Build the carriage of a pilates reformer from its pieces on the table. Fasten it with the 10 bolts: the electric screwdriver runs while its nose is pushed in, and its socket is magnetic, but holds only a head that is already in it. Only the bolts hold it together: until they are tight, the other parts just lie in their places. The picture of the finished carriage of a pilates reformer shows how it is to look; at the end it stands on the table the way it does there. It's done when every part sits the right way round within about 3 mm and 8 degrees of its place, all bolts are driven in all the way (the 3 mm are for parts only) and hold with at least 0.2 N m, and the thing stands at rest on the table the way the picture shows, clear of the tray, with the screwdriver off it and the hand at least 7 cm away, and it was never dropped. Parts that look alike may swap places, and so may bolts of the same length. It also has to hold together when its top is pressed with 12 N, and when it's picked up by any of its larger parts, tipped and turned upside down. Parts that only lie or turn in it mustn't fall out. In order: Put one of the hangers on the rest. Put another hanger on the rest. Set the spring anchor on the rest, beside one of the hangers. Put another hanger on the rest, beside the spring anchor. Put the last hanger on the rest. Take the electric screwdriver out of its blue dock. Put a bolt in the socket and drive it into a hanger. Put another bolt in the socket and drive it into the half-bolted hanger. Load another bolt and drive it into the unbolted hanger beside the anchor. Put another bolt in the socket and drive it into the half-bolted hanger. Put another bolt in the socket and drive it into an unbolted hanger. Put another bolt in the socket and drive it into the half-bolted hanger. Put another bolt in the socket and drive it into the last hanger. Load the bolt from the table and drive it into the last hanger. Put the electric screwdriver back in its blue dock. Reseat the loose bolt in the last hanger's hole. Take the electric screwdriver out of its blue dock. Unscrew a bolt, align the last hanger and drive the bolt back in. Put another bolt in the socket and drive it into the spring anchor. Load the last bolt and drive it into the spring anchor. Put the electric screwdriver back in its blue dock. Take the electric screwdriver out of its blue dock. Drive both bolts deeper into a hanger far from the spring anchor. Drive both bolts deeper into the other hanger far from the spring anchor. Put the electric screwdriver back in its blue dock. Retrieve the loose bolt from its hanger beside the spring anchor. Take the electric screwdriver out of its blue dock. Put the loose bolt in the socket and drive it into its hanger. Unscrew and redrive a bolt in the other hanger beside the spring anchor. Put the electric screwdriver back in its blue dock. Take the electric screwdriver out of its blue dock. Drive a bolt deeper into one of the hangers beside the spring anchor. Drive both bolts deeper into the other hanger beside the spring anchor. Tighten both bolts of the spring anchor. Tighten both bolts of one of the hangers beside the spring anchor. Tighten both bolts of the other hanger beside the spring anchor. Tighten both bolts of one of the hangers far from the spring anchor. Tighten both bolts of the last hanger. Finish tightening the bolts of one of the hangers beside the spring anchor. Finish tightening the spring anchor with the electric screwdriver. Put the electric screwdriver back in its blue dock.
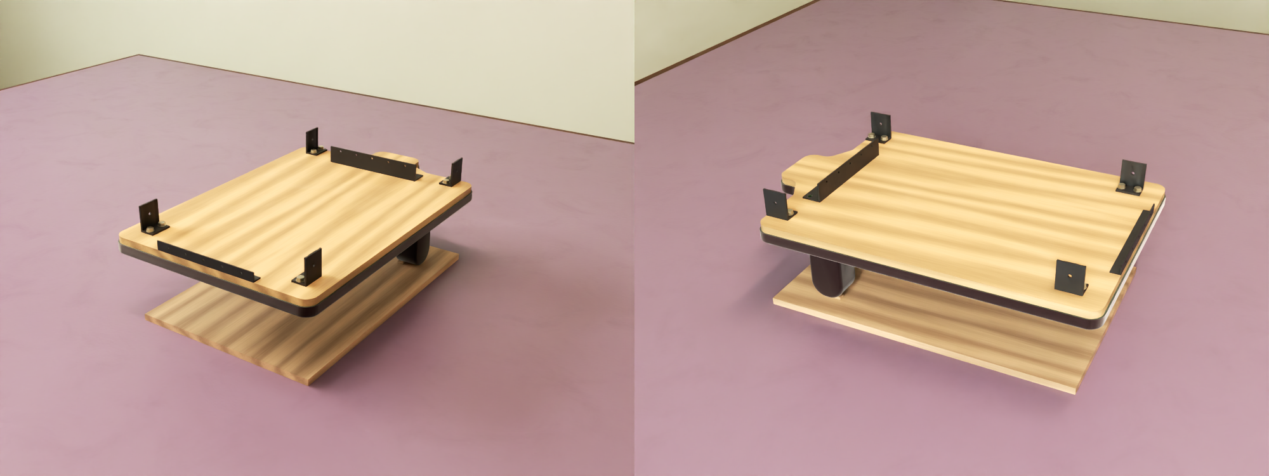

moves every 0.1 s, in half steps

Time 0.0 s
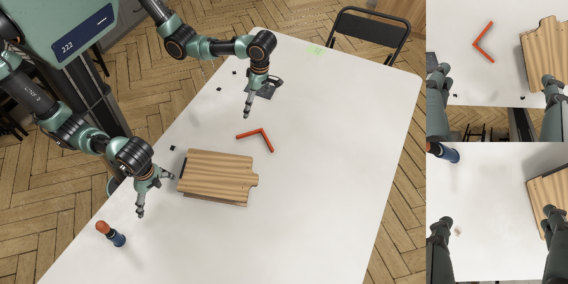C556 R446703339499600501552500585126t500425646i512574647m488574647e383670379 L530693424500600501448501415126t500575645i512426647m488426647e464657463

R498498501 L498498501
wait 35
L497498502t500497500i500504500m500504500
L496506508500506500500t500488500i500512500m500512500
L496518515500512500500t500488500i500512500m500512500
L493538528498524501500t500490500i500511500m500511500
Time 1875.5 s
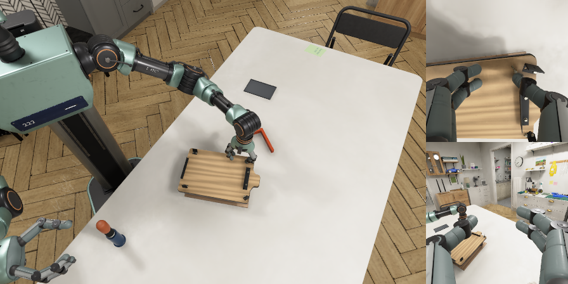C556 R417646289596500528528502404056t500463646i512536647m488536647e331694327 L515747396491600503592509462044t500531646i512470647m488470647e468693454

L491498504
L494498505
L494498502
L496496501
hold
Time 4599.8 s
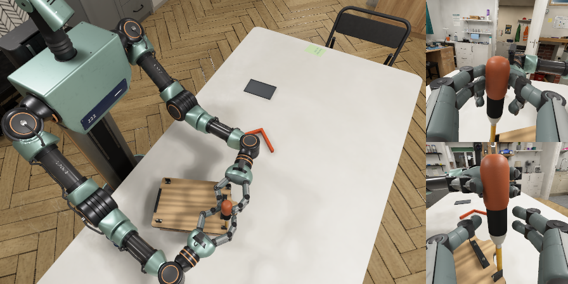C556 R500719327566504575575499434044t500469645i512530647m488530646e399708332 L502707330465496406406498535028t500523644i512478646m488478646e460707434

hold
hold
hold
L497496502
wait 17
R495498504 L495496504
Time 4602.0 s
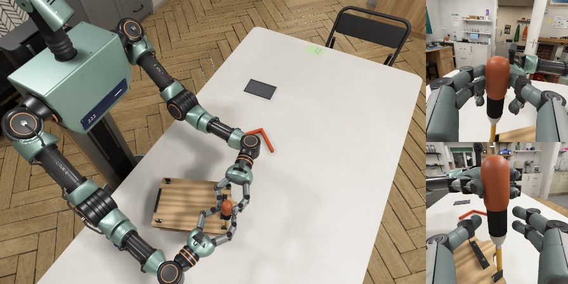C556 R500718327566504575575499434044t500469645i512530647m488530646e398709332 L502707330464496407407498536028t500523644i512478646m488478646e460707434

R489498506501500502500 L489498506
R484498505t500505500i500495500m500495500 L482498506
R482498506 L479498505
R484500505i500495500 L484496505
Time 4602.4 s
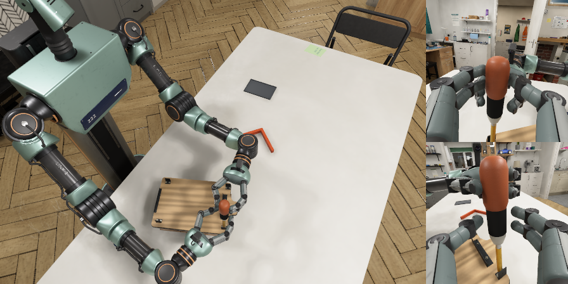C556 R497719327566504575575500434037t500472645i512527647m488527646e396711333 L500707331464496407407498536028t500523644i512478646m488478646e458709434

Rt500505500i500495500m500496500 L491496504
Ri500495500m500496500
Rt500505500i500495500m500496500
Rt500505500i500495500m500496500
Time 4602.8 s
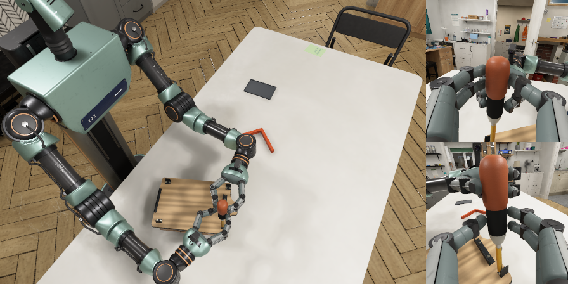C556 R497719327566504575575500434028t500477645i512522647m488522646e395712333 L499707331464496407407498536028t500523644i512478646m488478646e457710434

Rt500499500i500499500m500496500
Rt500499500m500499500
Rt500512496i500491497m500492498 L497496502
Rt500526489i500481493m500483494
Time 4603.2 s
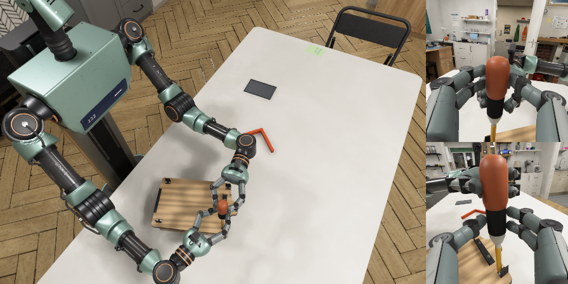C556 R497719327566504575575500434026t500477645i512520647m488520646e395712333 L499707331464496407407498536028t500523644i512478646m488478646e457710434

Rt500535481i500473488m500475489
Rt500533482m500475489
Ri500473488m500474489
Rt500532483
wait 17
Lt500469485
hold
hold
Rm500474488
hold
hold
hold
hold
hold
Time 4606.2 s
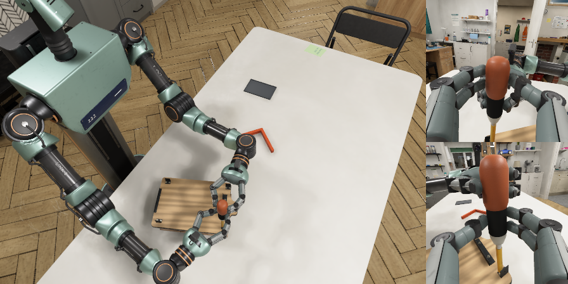C556 R497719327566504575575500434023t500480645i512519646m488520646e395712333 L499707331465496407407498536028t500523644i512478646m488478646e457710434

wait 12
Rt500531484
hold
hold
hold
hold
hold
hold
R496498501 L497496502
L496498501
R496500501
hold
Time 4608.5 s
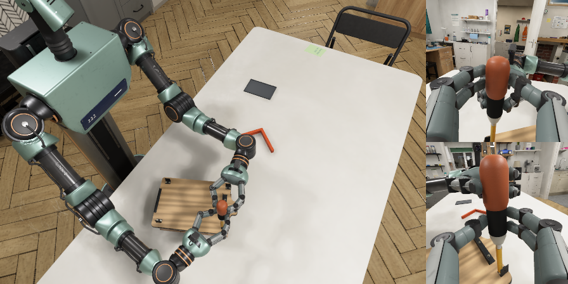C556 R496719327566504575575500434023t500480645i512520646m488520646e395712333 L499707330464496407407498536028t500523644i512478646m488478646e457710434

R497502502 L498498504
R497502502 L498500504
R497504502 L498500504
L498500504
